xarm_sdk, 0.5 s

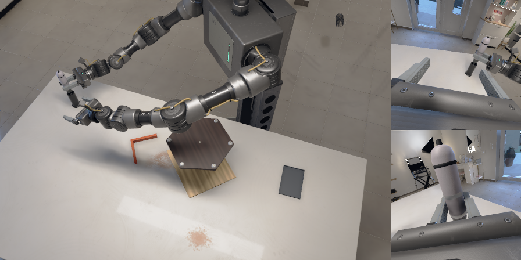R 828 -335 159, 99 17 0, 17 -99 0, 34. L 796 -88 245, 55 -78 -30, -82 -58 0, 110. Base. Camera 659 969 1402, -21 -52 -83, -91 41 -3
right.set_servo_cartesian([828.0, -334.9, 158.9, 177.6, -89.9, 12.2])
right.set_gripper_position(263)
left.set_servo_cartesian([796.1, -87.5, 244.5, 179.8, -72.5, -54.5])
left.set_gripper_position(849)
base.move(0.0, 0.0, 0.0)

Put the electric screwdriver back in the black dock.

right.set_servo_cartesian([828.3, -335.4, 153.6, 161.8, -90.0, 28.0])
right.set_gripper_position(0)
left.set_servo_cartesian([795.5, -87.6, 244.6, 179.8, -72.5, -54.5])
